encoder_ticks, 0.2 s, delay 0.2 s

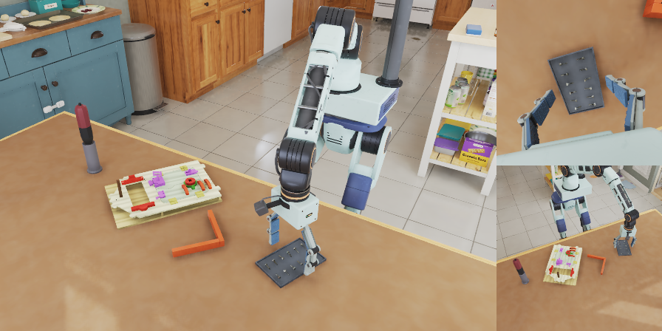R joints -16 63 -3 63 4 53 32, 647 159 28, -1 0 -100, -35 -94 0, 115. Torso joints 346. Base. Camera 1343 484 773, -71 -46 -54, -54 84 0
1865,2770,2009,2768,2095,2655,2418,115,346,0,0,2048

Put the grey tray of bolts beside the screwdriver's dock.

1864,2783,2010,2768,2095,2642,2417,115,346,0,0,2048
